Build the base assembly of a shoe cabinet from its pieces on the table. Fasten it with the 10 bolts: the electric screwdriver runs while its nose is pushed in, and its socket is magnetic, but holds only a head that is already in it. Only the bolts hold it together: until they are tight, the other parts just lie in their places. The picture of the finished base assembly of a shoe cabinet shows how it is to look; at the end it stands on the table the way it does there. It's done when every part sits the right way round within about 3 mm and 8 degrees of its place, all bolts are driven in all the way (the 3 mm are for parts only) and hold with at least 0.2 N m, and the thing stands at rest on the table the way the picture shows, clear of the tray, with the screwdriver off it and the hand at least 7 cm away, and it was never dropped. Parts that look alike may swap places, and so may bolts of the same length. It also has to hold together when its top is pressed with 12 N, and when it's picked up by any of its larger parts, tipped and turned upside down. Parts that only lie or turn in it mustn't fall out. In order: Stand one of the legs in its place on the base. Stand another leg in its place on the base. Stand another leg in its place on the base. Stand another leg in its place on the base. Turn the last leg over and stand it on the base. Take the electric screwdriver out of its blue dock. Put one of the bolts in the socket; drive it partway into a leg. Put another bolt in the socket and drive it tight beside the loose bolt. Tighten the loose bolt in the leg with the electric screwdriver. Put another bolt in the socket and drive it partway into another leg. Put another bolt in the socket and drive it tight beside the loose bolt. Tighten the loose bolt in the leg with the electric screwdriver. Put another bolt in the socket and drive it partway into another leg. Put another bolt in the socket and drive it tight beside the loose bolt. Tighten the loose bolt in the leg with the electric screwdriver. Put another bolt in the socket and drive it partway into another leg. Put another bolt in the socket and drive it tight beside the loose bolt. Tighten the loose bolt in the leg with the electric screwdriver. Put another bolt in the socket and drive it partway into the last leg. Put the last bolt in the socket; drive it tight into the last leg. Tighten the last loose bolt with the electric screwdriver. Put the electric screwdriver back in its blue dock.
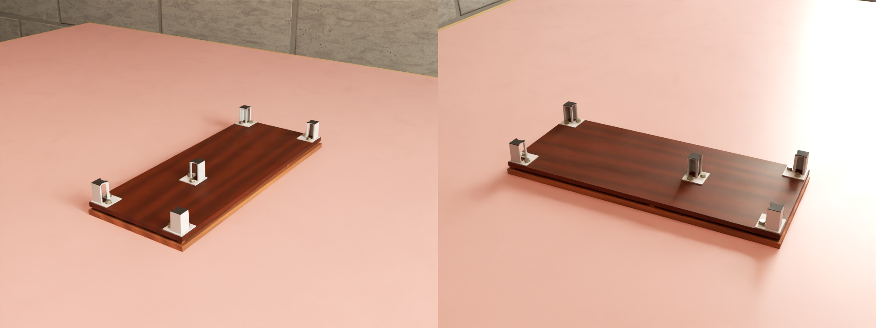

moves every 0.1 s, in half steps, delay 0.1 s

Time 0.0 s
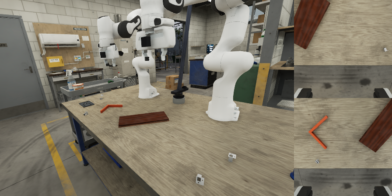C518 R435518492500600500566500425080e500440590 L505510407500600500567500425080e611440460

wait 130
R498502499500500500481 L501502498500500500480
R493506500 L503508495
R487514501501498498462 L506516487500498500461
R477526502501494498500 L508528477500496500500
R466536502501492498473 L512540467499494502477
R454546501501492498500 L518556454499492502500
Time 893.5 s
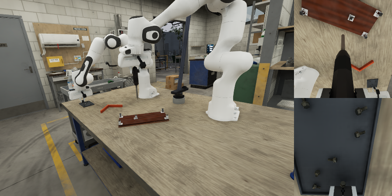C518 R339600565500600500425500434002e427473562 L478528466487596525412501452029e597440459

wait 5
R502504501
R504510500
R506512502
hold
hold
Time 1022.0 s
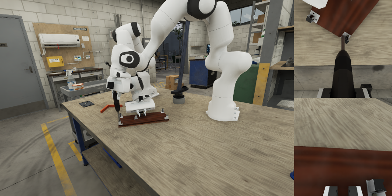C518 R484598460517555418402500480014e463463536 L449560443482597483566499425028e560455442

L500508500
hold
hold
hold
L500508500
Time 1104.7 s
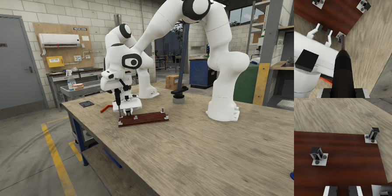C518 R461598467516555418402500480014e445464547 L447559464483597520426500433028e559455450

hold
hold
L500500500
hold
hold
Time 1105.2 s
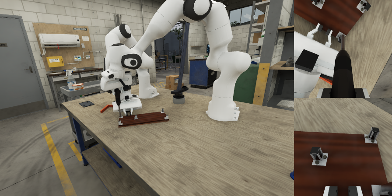C518 R461598467516555418402500480014e445464547 L447559464483597520426500433028e559455446

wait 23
L500502500
L500506500
L500508500
L500510500
hold
hold
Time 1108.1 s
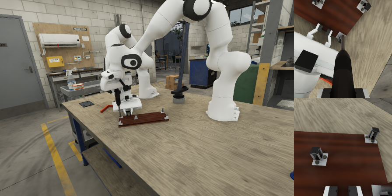C518 R461598467516555418402500480014e445464547 L447559464483597520426501433028e559455446

L502508501
hold
hold
hold
hold
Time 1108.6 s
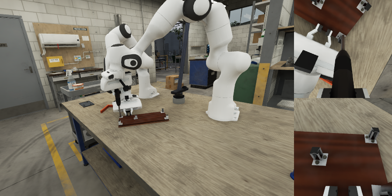C518 R461598467516555418402500480014e445464547 L447559464483597520426500433028e559455446

hold
hold
hold
L500504500
L500502500
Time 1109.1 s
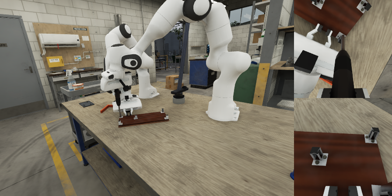C518 R461598467516555418402500480014e445464547 L447559464483597520426500433028e559455446

L500500500
L500500500
hold
L500500500
hold
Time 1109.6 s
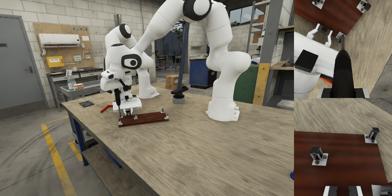C518 R461598467516555418402500480014e445464547 L447559464483597520426501433028e559455446

hold
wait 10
L500504500
L500506500
L502510501
L502510501
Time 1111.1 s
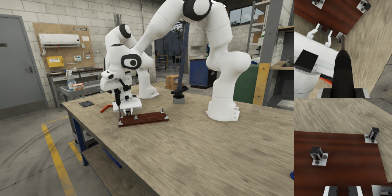C518 R461598467516555418402500480014e445464547 L447559464483597520426501433028e559455446

hold
hold
L500504500
L501502498
L501500498
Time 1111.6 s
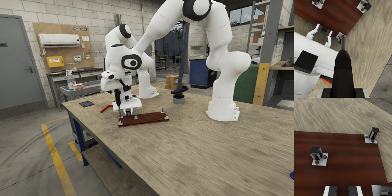C518 R461598467516555418402500480014e445464547 L447559464483597520426501433028e559455446

L500500500
L500500500500500500500
hold
hold
hold
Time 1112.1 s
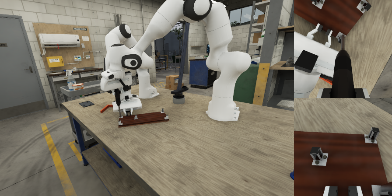C518 R461598467516555418402500480014e445464547 L447559464483596520426501433028e559455446

hold
hold
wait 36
L500498500
L500494500
L500488500
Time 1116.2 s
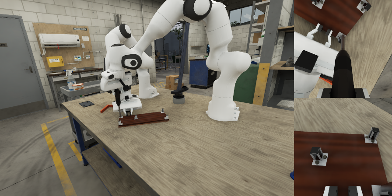C518 R461598467516555418402500480014e445464547 L447559464483596520426501433028e559455446

L500480500
L500468500499500502500
L499462497
L499458497
L500458496
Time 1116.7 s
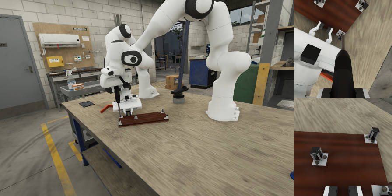C518 R461598467516555418402500480014e445464547 L447553464482596520426500433028e563453447

L499464497
L498476499
L500488500
hold
hold
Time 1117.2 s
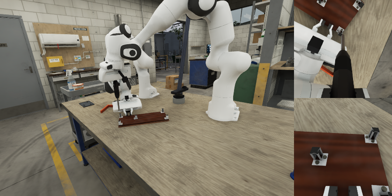C518 R461598467516555418402500480014e445464547 L447546463482596520426500433028e565451447

hold
hold
hold
hold
hold
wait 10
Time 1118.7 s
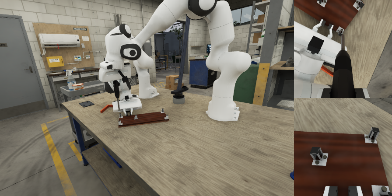C518 R461598467516555418402500480014e445464547 L447546463482596520426500433028e565451447

hold
hold
hold
hold
hold
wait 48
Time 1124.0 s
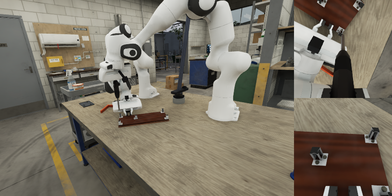C518 R461598467516555418402500480014e445464547 L447546463482596520426500433028e565451447

hold
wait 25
R501502503
R502494504
R506482509
R512468518
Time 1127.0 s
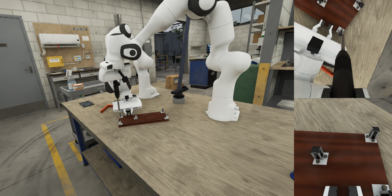C518 R461598468516555418402500480014e445464547 L447546463482596520426500433028e565451447

R513462532502500501500
R507462545504500500500
R491472558507500500503
R475484567509498501500
R453494572512496503497
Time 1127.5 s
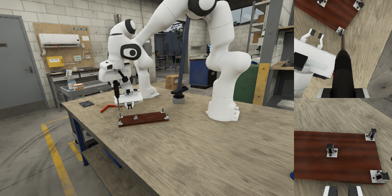C518 R461589479516559421402500481014e456452557 L447546463482596520426500433028e565451447

R433498571517496504500
R418502568521496504500e498488532
R411506564521498504500
R409508563520498506500
R411508564522498507500
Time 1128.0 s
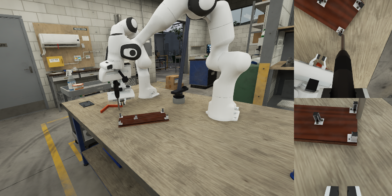C518 R445589495516570430403500478011e457449564 L447546463482596520426500433028e565451447

R412506567522498507500
R413504565520498506500
R412504567520498506500
R410504568522496507500
R409504570522498507500
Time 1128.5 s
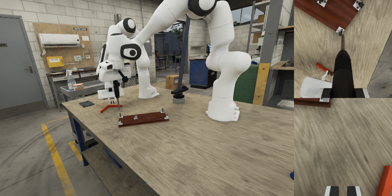C518 R420591514514583446403500474011e453449570 L447546463482596520426500433028e565451447

R408504569522498507500
R408506569522498507500
R409506567521498509500
R413506568521498509500
R412506567521498509500
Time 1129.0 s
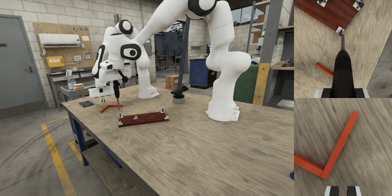C518 R396592532511592463404500472011e448451573 L447546463482596520426500433028e565451447

R412504567521498509500
R413506565520496506500
R412504567521496509500
R410508568521498509500
R409506567521498509500
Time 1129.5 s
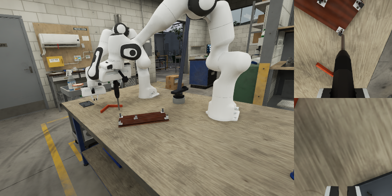C518 R376593548507597479405500469011e442454574 L447546463482596520426500433028e565451447

R410510566519498508500
R417512558519498508500
R430516553517498506500
R448518540513498506500
R464522529508498505500
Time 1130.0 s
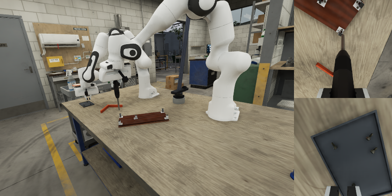C518 R352596565501600496406500467011e432463571 L447546463482596520426500433028e565451447

R480522516
R491518506e486514503
R497512501
hold
hold
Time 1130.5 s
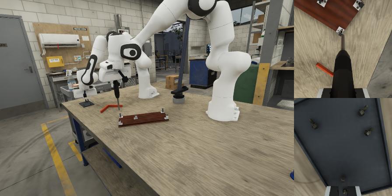C518 R349600568500600499406499466011e429466571 L447546463482596520426500433028e565451447

hold
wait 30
R500502500501498498500
R499504497501496498500
R499504497
hold
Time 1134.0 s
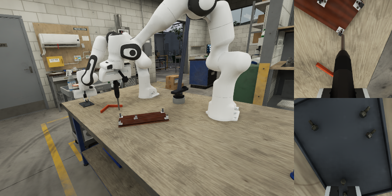C518 R349601567500600499407500464011e428467571 L447546463482596520426500433028e565451447

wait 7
R500502500
hold
R500502500
R500502500
hold
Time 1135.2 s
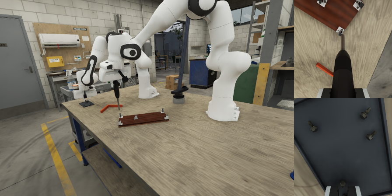C518 R349601567500600499407500464011e428467571 L447546463482596520426500433028e565451447

R500504500
hold
R501502498
R501502498
hold
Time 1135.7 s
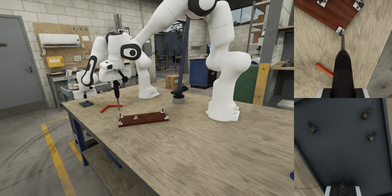C518 R349602567500600499407500464011e428468570 L447546463482596520426500433028e565451447

R500504500
R499502502
hold
R499502502
hold
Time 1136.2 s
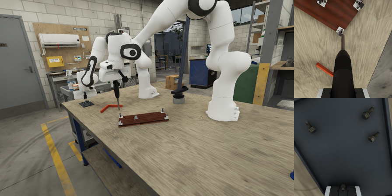C518 R349603567500600499407500464011e428468570 L447546463482596520426500433028e565451447

R500502500
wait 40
R500500500502500501497
R500500500502500501508
R501500498500500500500
R500500500500500500497
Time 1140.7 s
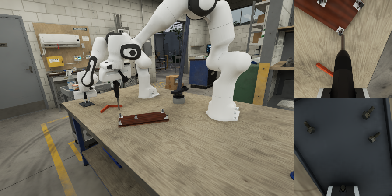C518 R349603567500600500407500464007e428468570 L447546463482596520426500433028e565451447

hold
R500500500500500500497
hold
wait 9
R499500502
R499498502
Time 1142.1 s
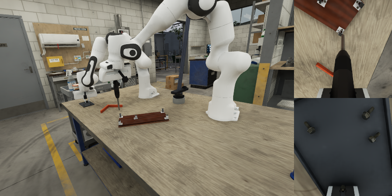C518 R349603567500600500407500464006e428468570 L447546463482596520426500433028e565451447

R499494502
R499490497
R498492492
R499496487
R499500487
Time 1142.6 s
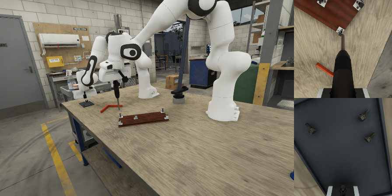C518 R348601566500600500407500465006e428467570 L447546463482596520426500433028e565451447

R499502490
R499504494
R499504497
R501504498
R502504501
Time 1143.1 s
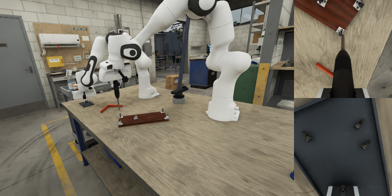C518 R348602565500600500407500464006e428468569 L447546463482596520426500433028e565451447

R502504501
hold
R500502500
hold
R500500500
hold
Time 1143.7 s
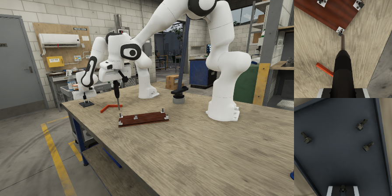C518 R348603565500600500407500464006e428468569 L447546463482596520426500433028e565451447

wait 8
R500500500500500500506
hold
R500498500500500500504
R499494502
R498490503
R497490505
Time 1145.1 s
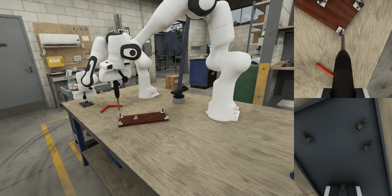C518 R348602565500600500407500465010e428468569 L447546463482596520426500433028e565451447

R497492508
R497494508
R498496506
hold
hold
